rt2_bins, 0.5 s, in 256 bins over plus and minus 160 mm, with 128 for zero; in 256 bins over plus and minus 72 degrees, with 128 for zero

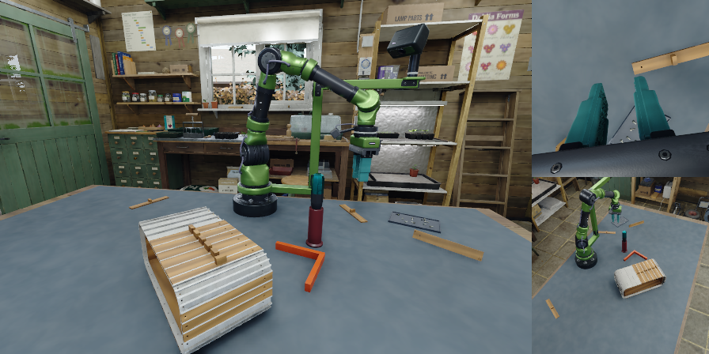R 84 357 170, 0 0 -100, -97 -26 0, 30. Camera 864 198 366, -95 -17 -26, -18 98 0

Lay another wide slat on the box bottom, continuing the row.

0 65 133 68 128 127 135 174
